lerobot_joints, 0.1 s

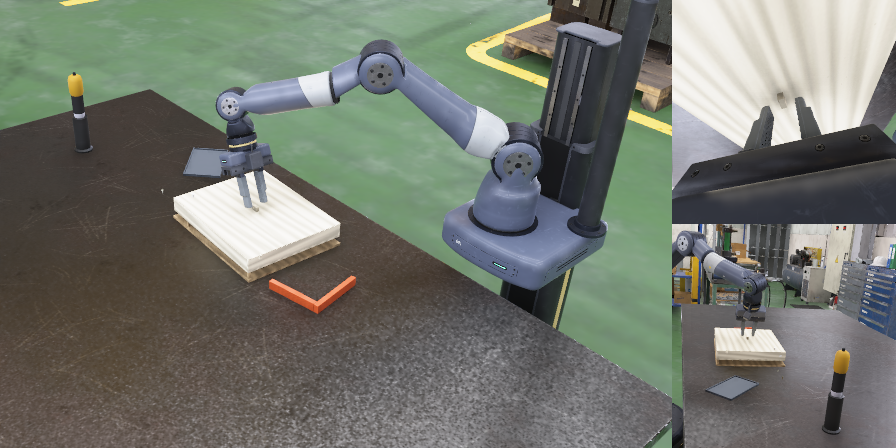R joints 47 65 39 16 91 45, 500 -382 84, 2 38 -93, -100 7 0, 31. Torso joints 430. Base. Camera 1520 893 1062, -60 -59 -54, -73 68 5
{"j1.pos": 47.0, "j2.pos": 65.2, "j3.pos": 39.4, "j4.pos": 16.0, "j5.pos": 90.9, "j6.pos": 45.0, "grip.pos": 28, "t1.pos": 430.0, "forward.pos": 0.0, "left.pos": 0.0, "turn_left.pos": 0.0}

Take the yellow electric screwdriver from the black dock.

{"j1.pos": 45.8, "j2.pos": 62.6, "j3.pos": 38.9, "j4.pos": 15.2, "j5.pos": 92.8, "j6.pos": 44.9, "grip.pos": 65, "t1.pos": 430.1, "forward.pos": 0.0, "left.pos": 0.1, "turn_left.pos": 0.0}
